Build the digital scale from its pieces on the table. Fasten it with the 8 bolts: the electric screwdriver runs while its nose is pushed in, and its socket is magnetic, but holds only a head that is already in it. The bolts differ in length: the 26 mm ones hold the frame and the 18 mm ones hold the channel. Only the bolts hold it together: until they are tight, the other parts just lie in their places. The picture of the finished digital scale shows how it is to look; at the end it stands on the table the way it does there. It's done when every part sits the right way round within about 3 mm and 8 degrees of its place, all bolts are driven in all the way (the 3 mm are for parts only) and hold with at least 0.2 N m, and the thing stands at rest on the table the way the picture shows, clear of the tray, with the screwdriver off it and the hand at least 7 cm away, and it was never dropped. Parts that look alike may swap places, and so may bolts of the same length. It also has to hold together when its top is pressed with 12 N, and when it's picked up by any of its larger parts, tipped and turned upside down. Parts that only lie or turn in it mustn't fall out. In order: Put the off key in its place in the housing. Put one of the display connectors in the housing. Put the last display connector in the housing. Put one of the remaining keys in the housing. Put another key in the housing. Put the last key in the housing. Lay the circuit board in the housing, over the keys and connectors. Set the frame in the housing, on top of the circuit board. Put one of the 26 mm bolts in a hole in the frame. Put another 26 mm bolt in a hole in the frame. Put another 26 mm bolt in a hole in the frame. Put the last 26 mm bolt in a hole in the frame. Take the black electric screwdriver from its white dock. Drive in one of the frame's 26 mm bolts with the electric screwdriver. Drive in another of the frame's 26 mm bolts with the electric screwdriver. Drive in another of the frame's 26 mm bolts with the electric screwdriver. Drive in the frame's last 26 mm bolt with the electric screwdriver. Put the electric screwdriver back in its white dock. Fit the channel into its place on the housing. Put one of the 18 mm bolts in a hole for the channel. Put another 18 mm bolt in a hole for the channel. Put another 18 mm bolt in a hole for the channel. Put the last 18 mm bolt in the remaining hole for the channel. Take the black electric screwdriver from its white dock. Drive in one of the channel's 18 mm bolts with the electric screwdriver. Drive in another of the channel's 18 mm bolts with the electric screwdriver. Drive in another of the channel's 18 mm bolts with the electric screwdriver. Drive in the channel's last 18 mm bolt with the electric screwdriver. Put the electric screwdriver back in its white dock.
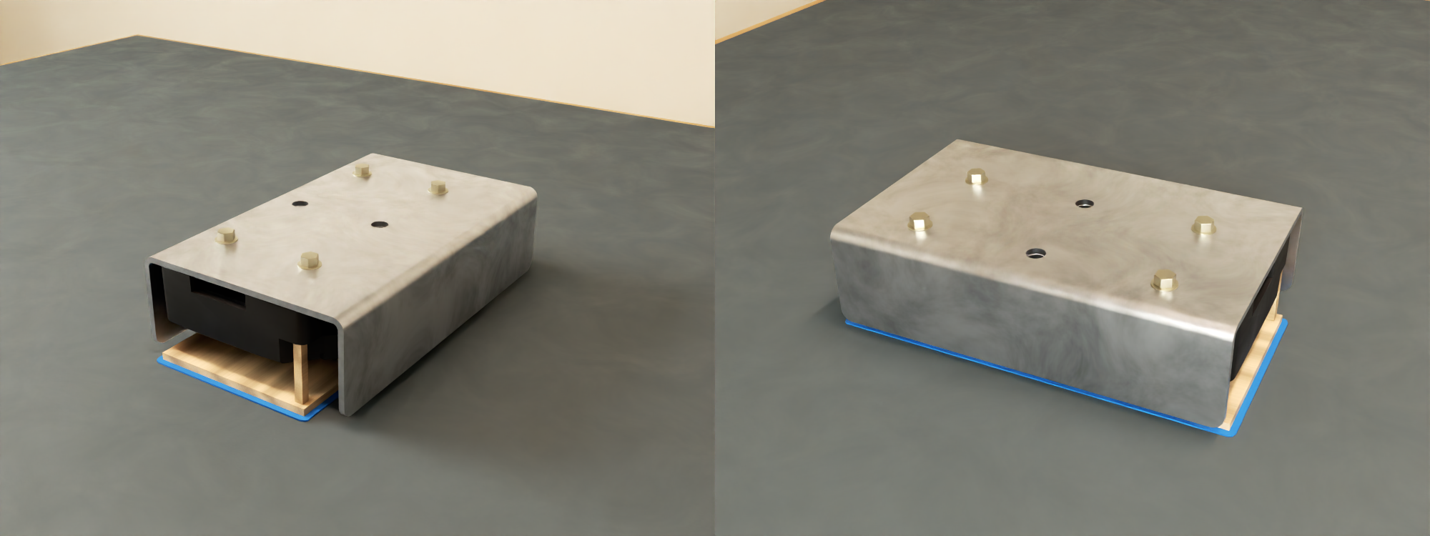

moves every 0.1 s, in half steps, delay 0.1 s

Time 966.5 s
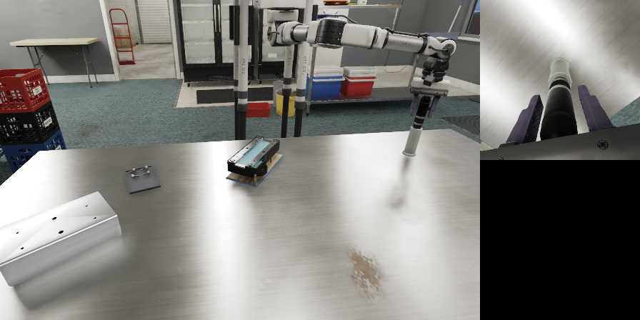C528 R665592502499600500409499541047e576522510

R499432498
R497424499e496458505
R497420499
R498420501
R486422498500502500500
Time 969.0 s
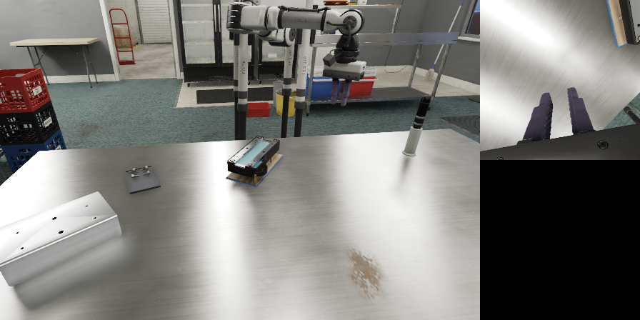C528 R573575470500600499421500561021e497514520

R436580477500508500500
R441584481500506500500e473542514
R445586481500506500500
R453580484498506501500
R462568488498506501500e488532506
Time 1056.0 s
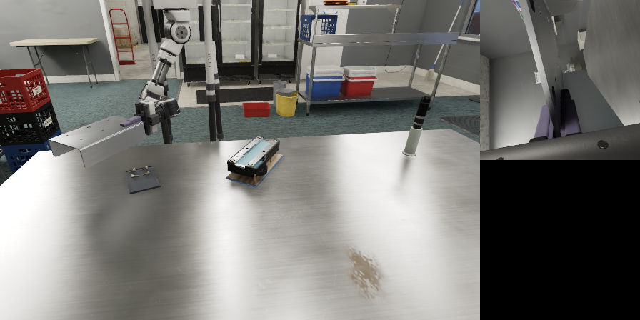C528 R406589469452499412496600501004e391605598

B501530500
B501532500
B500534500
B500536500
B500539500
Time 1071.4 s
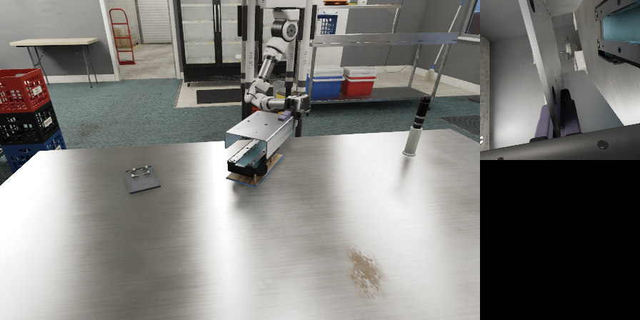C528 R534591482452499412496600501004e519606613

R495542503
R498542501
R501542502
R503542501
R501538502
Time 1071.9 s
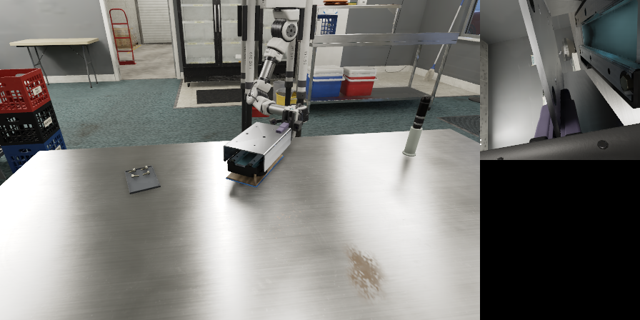C528 R533603483452500413497600501004e522608615

R501532502
R501526502
R500518500e497498499
R500510500
R500502500
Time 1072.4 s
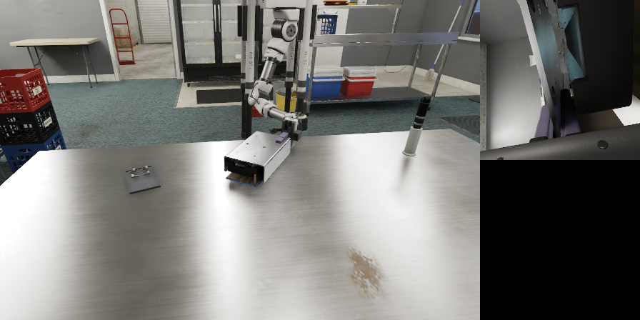C528 R533611483451500413497600502004e523608616

hold
hold
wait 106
R499498503
R499502503
R499502503
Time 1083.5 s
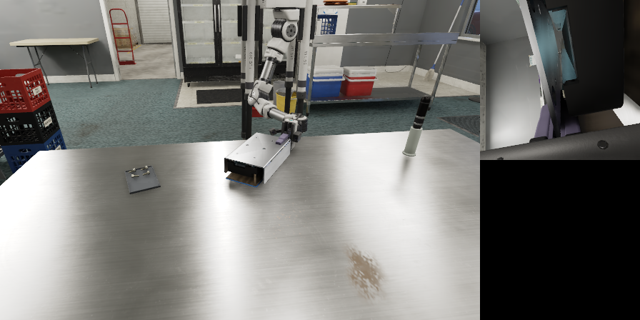C528 R533612483451500413497600502004e523609616

R501502502
hold
R500500500
R498498501
R498498501
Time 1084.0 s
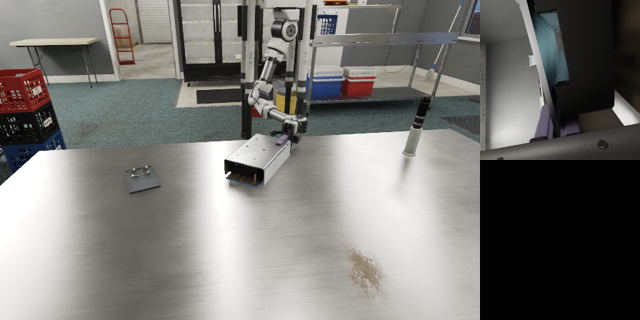C528 R533614483451500413497600502004e523609616

hold
R500498500
hold
R498498501
R498498501
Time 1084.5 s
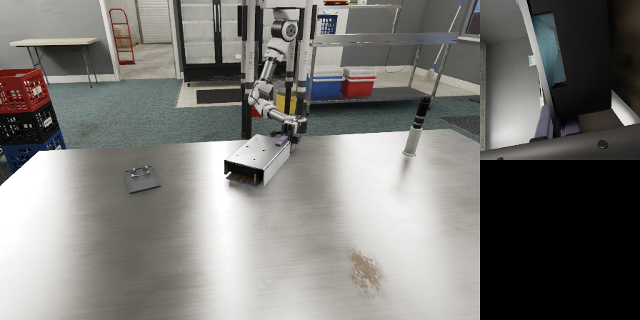C528 R533614483451500413497600502004e523609616

R500500500
hold
hold
R500494500
hold
R500494500497500504500
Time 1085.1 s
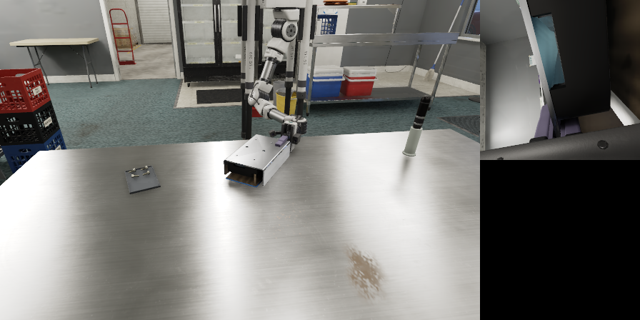C528 R533614483451500413497600502004e523609616

hold
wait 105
R500496500497500504515
R500496500500500500500
hold
hold
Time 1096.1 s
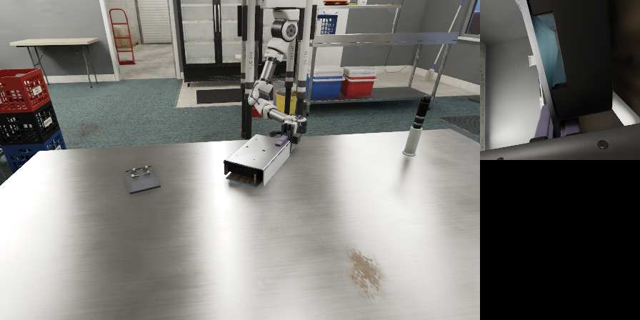C528 R533613483451500413498600502016e523609616

R501502502
hold
hold
hold
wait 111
R506500511
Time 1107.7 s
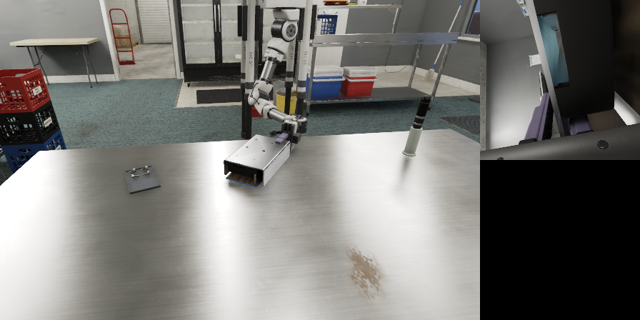C528 R533613483451500413497600501019e523609616

R517500532
R526502550
R532500558
R535500559
R535500559
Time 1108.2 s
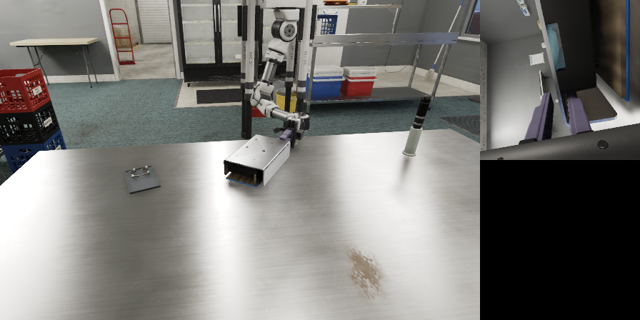C528 R539614495452500413497600502019e528613627

R534500557
R530500554
R522502543
R509502522
hold
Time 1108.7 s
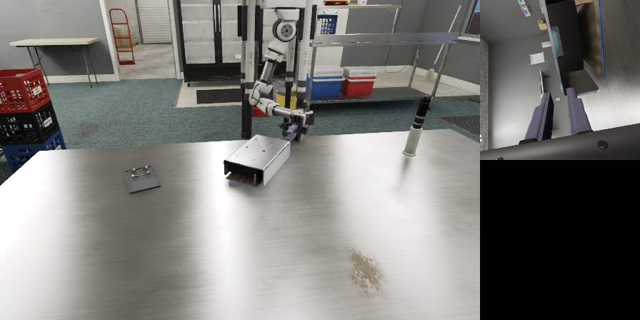C528 R546614507452500412497600501019e525613633

R500500500
hold
R500500500
hold
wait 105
Re472486481
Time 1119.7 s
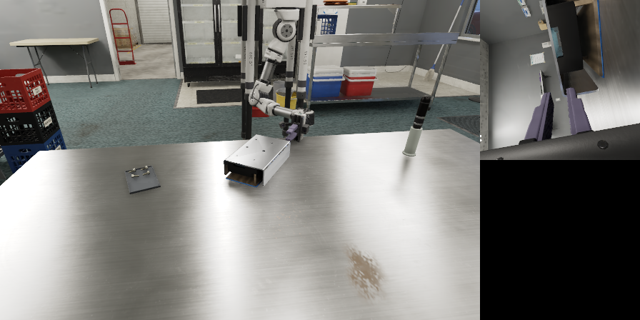C528 R546614507451500413497600501019e525613633

Re443470460
R500500500e430458444
Re435452439
Re441448434
Re447444433
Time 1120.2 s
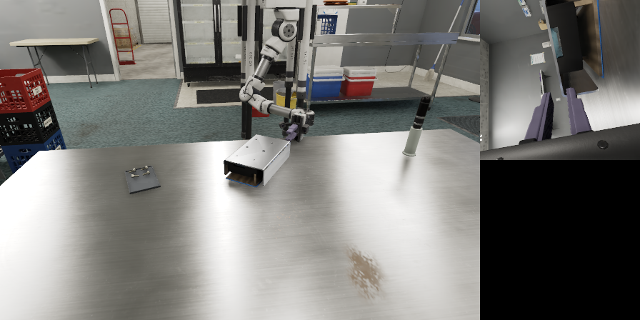C528 R546614507451500413497600501019e509603620

Re454440429
Re460436428
Re469434428
Re478432428
Re485430429
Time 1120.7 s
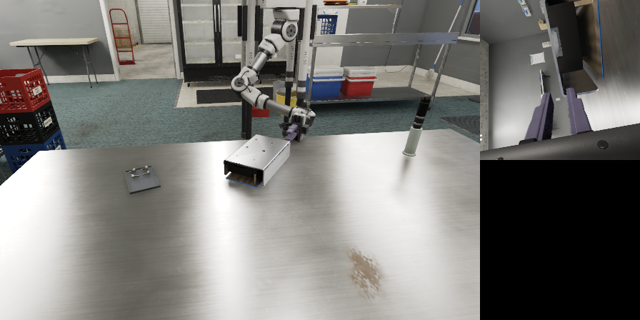C528 R546614507451500413497600501019e500586601

Re493430429
Re501430432
Re508432433
Re509452452
hold
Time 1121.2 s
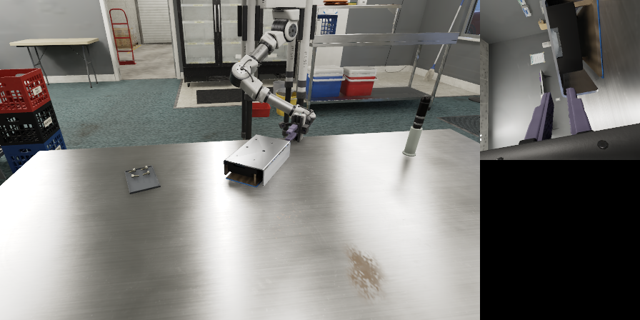C528 R546614507451499413497600501019e500570584

R500500500
hold
hold
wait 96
R500498500
R496482500503498489500e481500519
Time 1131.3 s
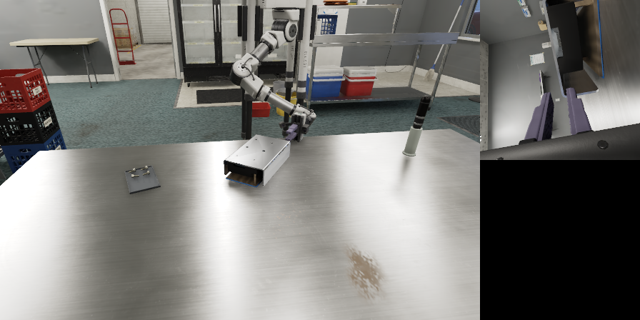C528 R546614507451500413497600502019e500569584

R489462501505498475500e460502544
R479454502508498455500
R472460503512500440505
R470468502512504433500
R468474503514506432500
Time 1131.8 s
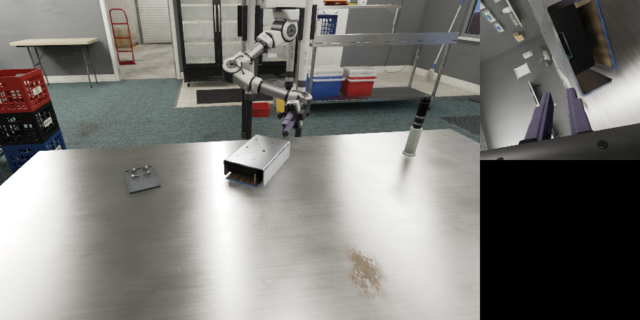C528 R540604507456527414538592510024e488569599

R465480502515508434500
R463486503518512434500e471508562
R462492504518516434500
R462494504520518435500
R462496504521520437500
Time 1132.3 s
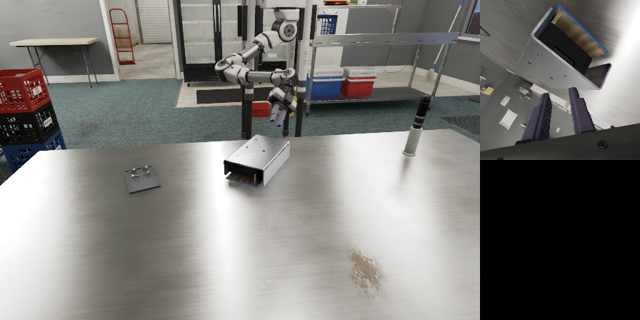C528 R531601508473561425584553513024e482573614

R462496504525524440500e499512523
R462500504528526441500
R460502505529528442500
R458504506530530446500e504504498
R460502505533532447500
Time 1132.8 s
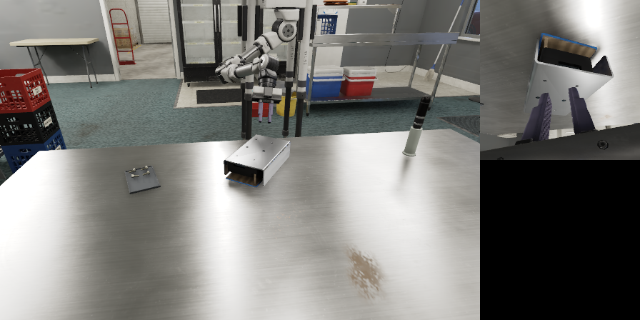C528 R521600509497585447600501497024e482576618

R460502505535532450500
R460504505538534451500
R460508505540534455500e502484470
R459510503541534458500
R463510503541532463500
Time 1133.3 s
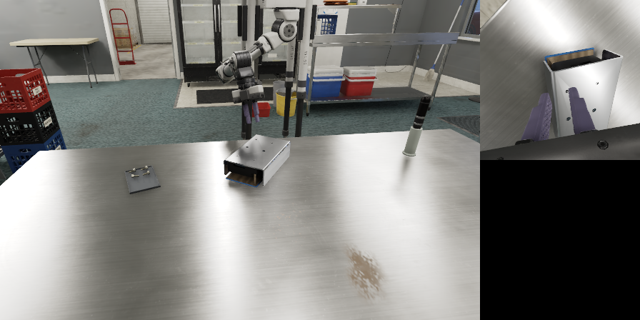C528 R510602510524594475586468461024e483573611

R468508503538528469500
R480506501524518481500
hold
hold
R498500501
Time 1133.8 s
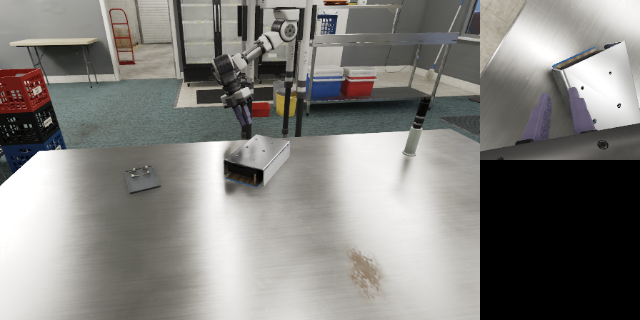C528 R506603511536592488574464444024e485571605

hold
hold
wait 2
B501498500
B504495500
B508490500
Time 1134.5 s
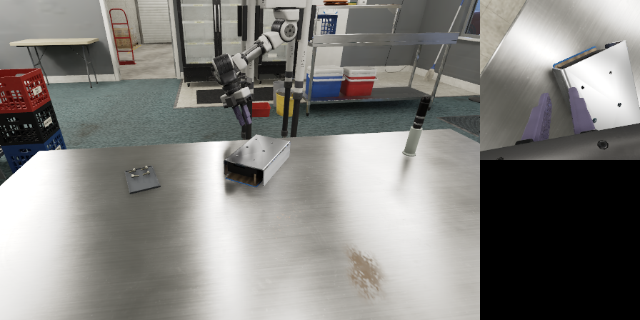C528 R505603510536593488575464444024e484571605

B513484500
B516479500
B519475500
B522472501
B525468501
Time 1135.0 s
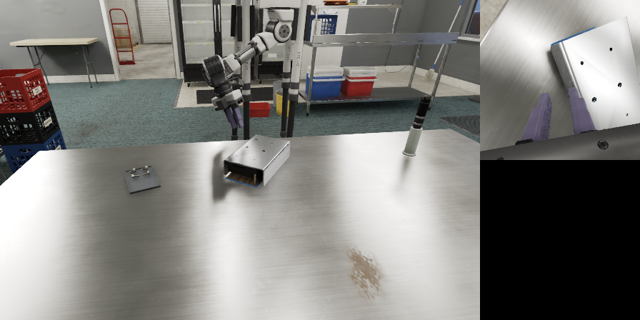C528 R495603501536593488575464444024e474571595

B528465500
B530462500
B532459500
B534457501
B535456501
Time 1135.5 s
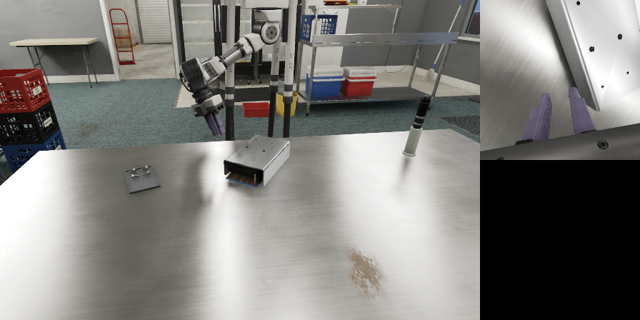C528 R477603482536593488575464444024e456571577

B536455501
B536454500
B536454500
B535455500
B534457501
